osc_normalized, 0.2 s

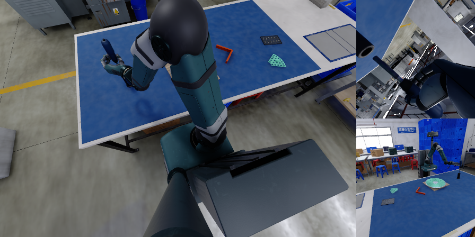R 578 299 231, 100 -6 -1, 6 100 0, 24, tips 16 28 124, 21 67 125, 4 67 125. Base. Camera -7 155 676, 34 -12 -93, -33 -95 0

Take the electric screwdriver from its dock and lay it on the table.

[-0.001, 0.000, 0.020, 0.000, 0.000, 0.000, 0.81, 0.000, 0.000, 0.000, 0.000, 0.000, 0.000, 0.000, 0.000, 0.000, 0.000, 0.000, 0.000]
